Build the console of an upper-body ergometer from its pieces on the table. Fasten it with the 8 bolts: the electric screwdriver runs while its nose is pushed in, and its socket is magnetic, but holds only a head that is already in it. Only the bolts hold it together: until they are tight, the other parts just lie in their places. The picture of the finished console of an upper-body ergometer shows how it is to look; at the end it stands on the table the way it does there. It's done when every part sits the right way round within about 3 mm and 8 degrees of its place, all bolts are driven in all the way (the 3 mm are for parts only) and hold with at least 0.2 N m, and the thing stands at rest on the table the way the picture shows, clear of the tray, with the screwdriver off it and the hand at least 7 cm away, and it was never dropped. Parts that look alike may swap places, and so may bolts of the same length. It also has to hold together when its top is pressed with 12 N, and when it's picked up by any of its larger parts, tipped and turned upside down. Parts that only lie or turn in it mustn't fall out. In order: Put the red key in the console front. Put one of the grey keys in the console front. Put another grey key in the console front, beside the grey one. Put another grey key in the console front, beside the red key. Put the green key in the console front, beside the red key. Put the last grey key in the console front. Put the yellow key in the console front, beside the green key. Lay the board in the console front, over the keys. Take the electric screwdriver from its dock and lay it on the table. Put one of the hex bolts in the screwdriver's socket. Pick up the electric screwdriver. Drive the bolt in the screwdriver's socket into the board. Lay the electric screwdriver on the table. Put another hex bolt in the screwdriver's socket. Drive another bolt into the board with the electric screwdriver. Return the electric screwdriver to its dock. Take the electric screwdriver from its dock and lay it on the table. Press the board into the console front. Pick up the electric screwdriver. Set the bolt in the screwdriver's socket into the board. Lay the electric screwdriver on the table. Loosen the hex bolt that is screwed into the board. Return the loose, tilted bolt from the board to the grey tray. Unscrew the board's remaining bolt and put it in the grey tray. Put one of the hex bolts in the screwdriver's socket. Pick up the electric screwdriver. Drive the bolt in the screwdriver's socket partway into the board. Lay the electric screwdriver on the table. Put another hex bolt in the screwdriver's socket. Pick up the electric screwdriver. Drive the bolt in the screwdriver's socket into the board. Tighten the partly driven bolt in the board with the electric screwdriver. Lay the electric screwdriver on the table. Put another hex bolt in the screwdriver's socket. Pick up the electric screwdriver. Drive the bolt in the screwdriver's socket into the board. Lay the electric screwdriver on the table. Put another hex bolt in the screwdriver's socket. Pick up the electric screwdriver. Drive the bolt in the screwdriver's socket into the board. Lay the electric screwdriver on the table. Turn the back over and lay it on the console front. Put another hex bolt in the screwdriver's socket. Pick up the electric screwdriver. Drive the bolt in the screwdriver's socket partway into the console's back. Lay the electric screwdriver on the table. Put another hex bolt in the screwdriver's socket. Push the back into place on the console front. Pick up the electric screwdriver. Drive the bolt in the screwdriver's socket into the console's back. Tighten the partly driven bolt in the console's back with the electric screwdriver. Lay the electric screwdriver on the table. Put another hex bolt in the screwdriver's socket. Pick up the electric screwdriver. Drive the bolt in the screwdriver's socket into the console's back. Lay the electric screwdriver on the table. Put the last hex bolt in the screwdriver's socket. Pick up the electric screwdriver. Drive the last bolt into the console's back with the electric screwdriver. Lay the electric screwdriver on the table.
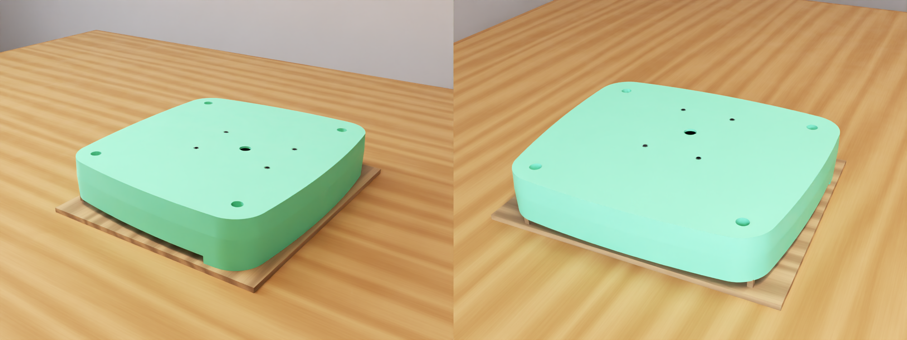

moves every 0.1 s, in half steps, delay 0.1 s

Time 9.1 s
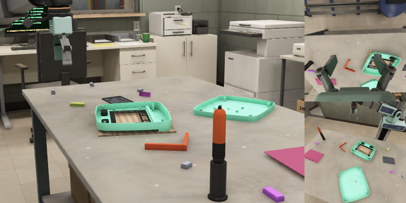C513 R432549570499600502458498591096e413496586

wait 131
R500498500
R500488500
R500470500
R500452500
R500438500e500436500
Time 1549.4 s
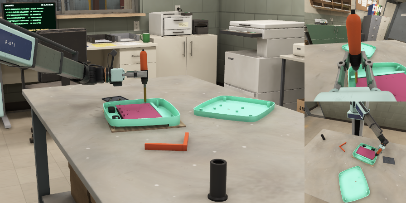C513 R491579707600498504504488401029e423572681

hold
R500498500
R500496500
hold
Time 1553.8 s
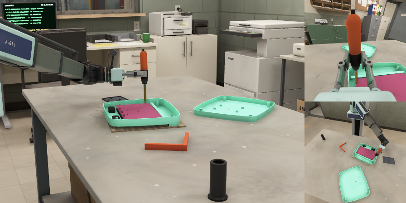C513 R491578707600498504504488401029e423572681

R498482501
R498482501
R501482502
R501486502
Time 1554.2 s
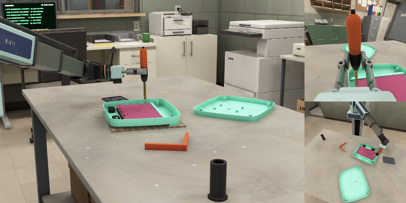C513 R490576707600498504504488401029e423569682

hold
R500496500
hold
hold
hold
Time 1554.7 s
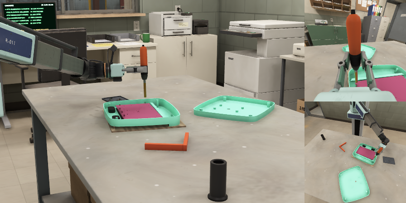C513 R490574707600498504504488401029e423568682

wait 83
R497502503497500499500
R497506508496500500500
R495510510491500499500
R497512510490500497500
R497514510490500497500
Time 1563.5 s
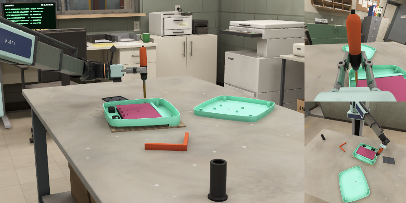C513 R490575709600498504504484401029e423569683

R499514509490500497500
hold
hold
hold
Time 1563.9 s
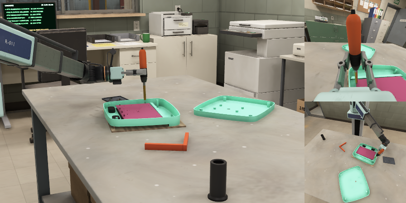C513 R490577710600496505504480402029e423572684

R498498501
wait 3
R502500499
R502502499
R502504499
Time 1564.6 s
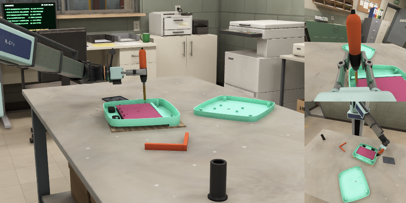C513 R490577710600496505504480402029e422572684

R499504498
R499504498
R499504498
R502504499
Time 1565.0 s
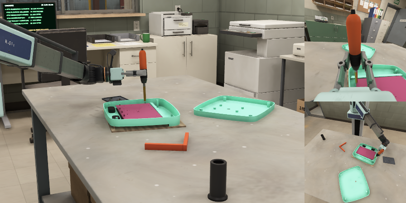C513 R490578710600496505504480402029e423572684

R502504499
hold
R499502498
R499502498
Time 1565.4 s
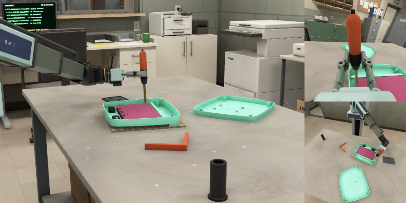C513 R490579710600496505504480402029e423573684

R499504498
R500506500
R500500500
hold
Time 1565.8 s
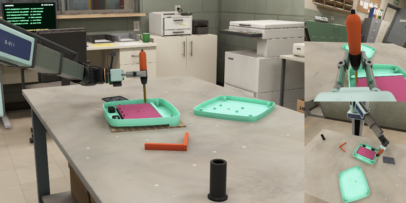C513 R490579710600496505504480402029e423574684

hold
hold
hold
hold
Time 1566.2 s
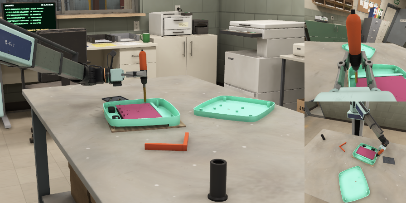C513 R490579710600496505504480402029e423573684

hold
hold
hold
hold
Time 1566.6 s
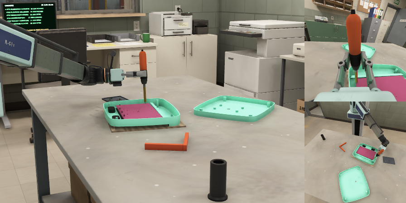C513 R490579710600496505504480402029e423573684

hold
hold
hold
hold
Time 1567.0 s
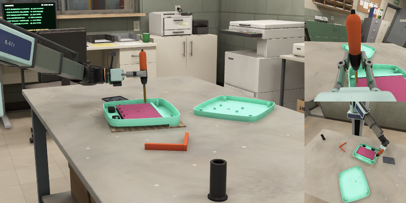C513 R490579710600496505504480402029e423573684

hold
hold
hold
hold
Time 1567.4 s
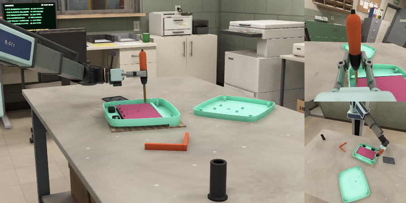C513 R490579710600496505504480402029e423573684

hold
hold
hold
hold
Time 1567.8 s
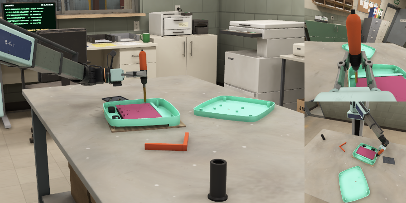C513 R490579710600496505504480402029e423573684

hold
R500498500
hold
hold
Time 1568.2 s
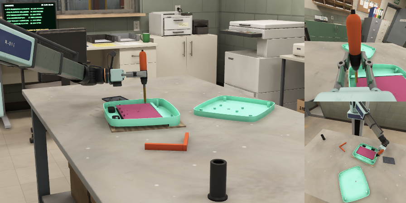C513 R490579710600497505504480402029e423573684

hold
hold
hold
hold
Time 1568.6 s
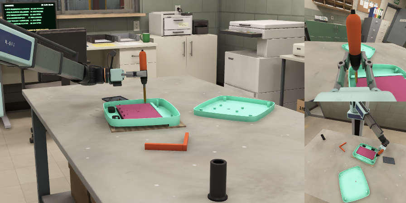C513 R490579710600496505504480402029e423573684

hold
hold
hold
hold
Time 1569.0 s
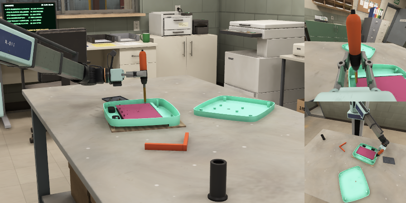C513 R490579710600496505504480402029e423573684

R500500500
R500502500
R499506498
R499508498
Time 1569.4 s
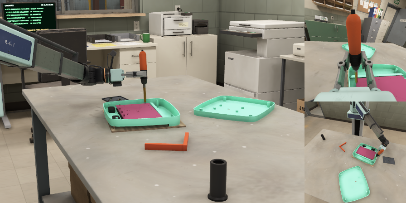C513 R490579710600496505504479402029e423573684

R499508498
R499510498
R502508499
hold
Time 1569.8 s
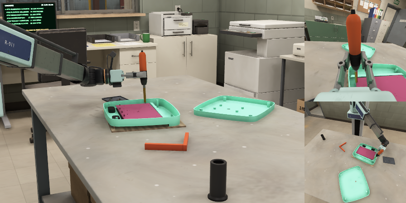C513 R490580710600496505504479402029e423574684

hold
hold
R500508500
hold
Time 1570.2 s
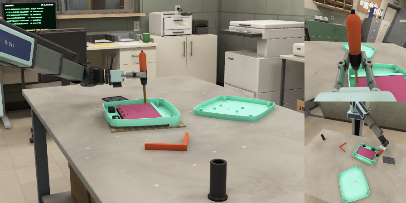C513 R490580710600496505504479402029e423574684

hold
R502506499
hold
hold
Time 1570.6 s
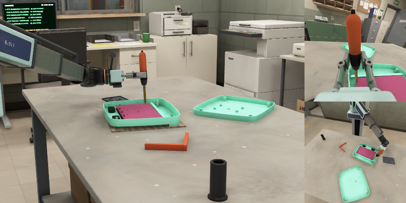C513 R490580710600496505504479402029e423575684

R499508498
hold
hold
hold
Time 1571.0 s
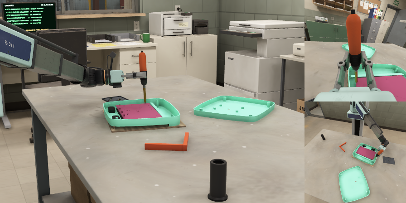C513 R490580710600495505504479402029e423575684

hold
hold
hold
R502508499
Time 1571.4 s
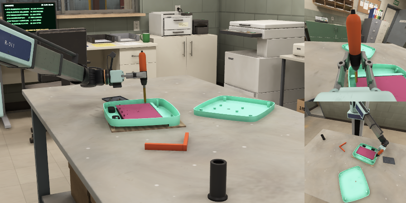C513 R490580710600495505504479402029e423575684

R502506499
hold
hold
R500504500
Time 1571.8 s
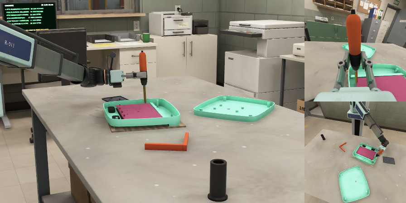C513 R490580710600496505504480402029e423575684

hold
R500502500
R500504500
hold
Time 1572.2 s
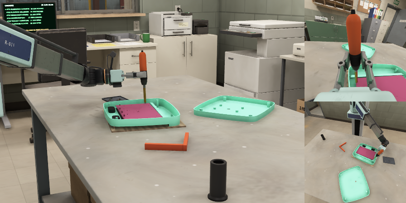C513 R490580710600496505504479402029e423574684

hold
hold
hold
hold
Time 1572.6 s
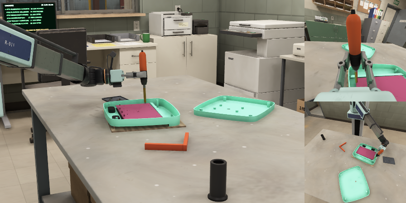C513 R490580710600496505504479402029e423574684

hold
hold
hold
hold
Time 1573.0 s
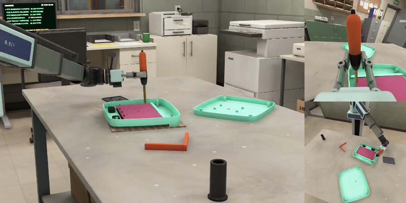C513 R490580710600496505504479402029e423574684

hold
hold
hold
hold
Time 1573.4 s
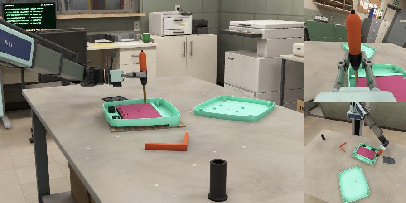C513 R490580710600496505504479402029e423574684

hold
hold
hold
hold
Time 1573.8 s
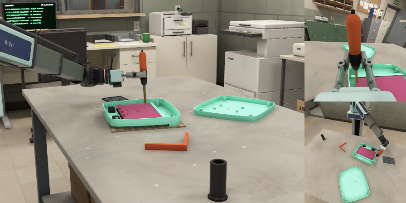C513 R490580710600496505504479402029e423574684

hold
hold
hold
hold
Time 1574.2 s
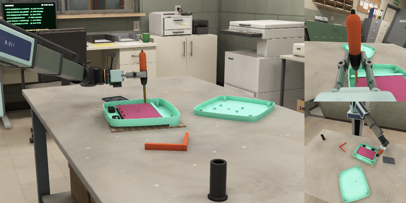C513 R490580710600496505504479402029e423574684

hold
hold
hold
hold
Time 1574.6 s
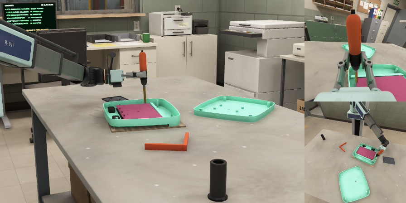C513 R490580710600496505504479402029e423574684

hold
hold
hold
hold
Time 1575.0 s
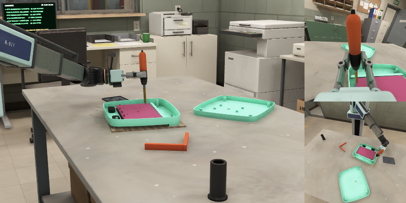C513 R490580710600496505504479402029e423574684

hold
hold
hold
hold
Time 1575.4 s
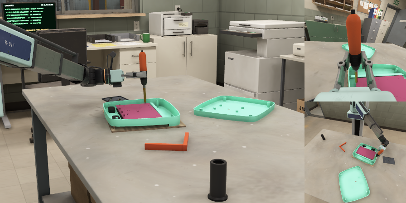C513 R490580710600496505504479402029e423574684

hold
hold
hold
hold
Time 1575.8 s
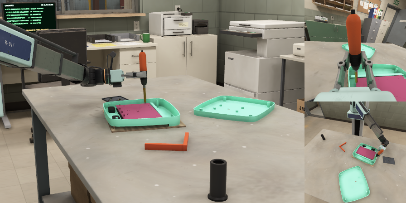C513 R490580710600496505504479402029e423574684

R500506500
R500508500
hold
hold
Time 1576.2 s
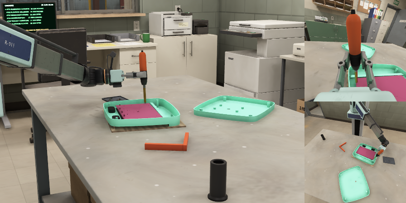C513 R490580710600496505504479402029e423575684

hold
R499508498
hold
hold
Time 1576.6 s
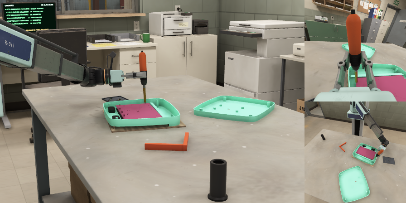C513 R490580710600496505504479402029e423575684

hold
R500508500
hold
R502508499
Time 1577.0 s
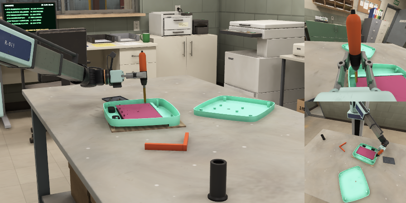C513 R490580710600495505504479402029e423575684

hold
hold
hold
hold
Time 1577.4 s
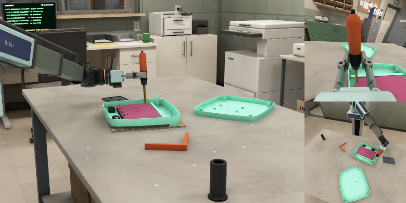C513 R490580710600496505504479402029e423575684

R500510500
hold
hold
hold
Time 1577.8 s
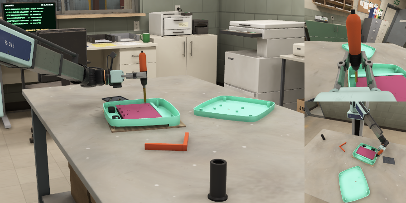C513 R490581710600496505504479402029e423575684

hold
hold
hold
hold
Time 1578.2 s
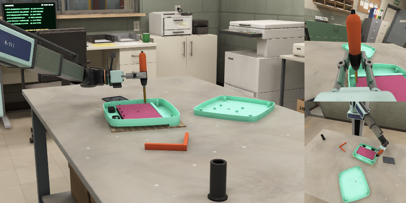C513 R490581710600495505504479402029e423575684

hold
R499506498
R500502500
R500498500
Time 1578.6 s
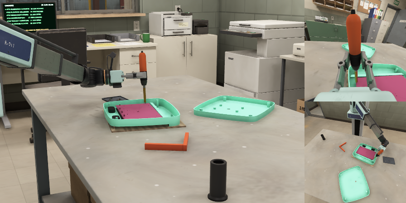C513 R490580709600495505504479402029e423575684

hold
R500502500
hold
hold
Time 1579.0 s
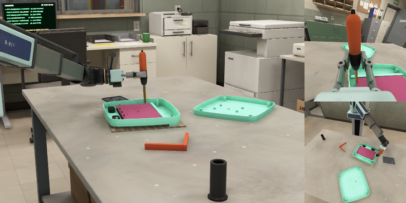C513 R490580710600496505504479402029e423574684

hold
hold
hold
hold
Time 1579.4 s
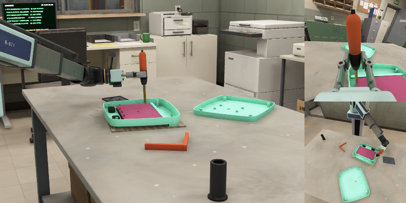C513 R490580710600496505504479402029e423574684

hold
hold
hold
hold
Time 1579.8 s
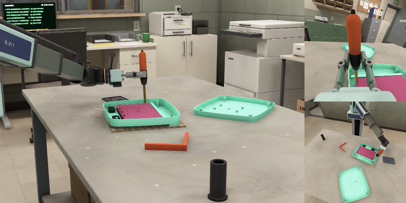C513 R490580710600496505504479402029e423574684

hold
hold
hold
hold
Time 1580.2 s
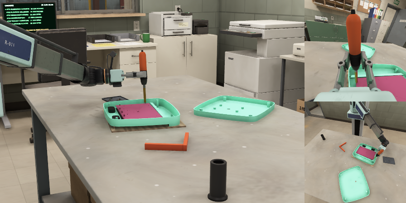C513 R490580710600496505504479402029e423574684

hold
hold
hold
hold
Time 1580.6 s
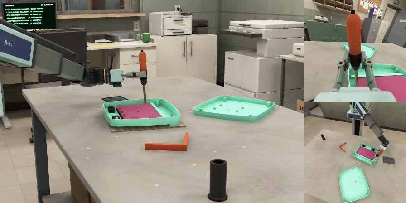C513 R490580710600496505504479402029e423574684

hold
hold
hold
hold
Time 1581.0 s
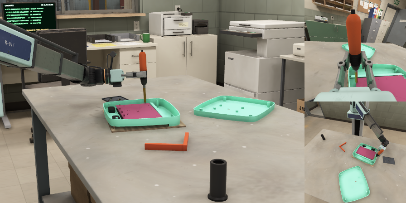C513 R490580710600496505504479402029e423574684

hold
hold
hold
hold
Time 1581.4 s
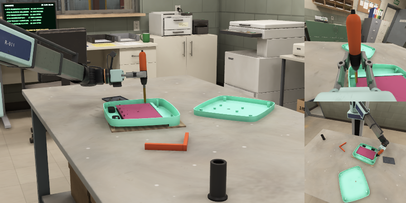C513 R490580710600496505504479402029e423574684

hold
hold
hold
hold
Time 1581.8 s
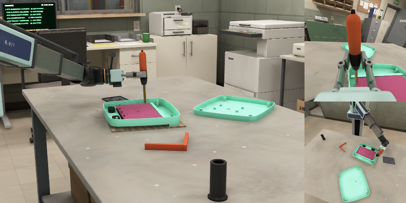C513 R490580710600496505504479402029e423574684

hold
hold
hold
hold
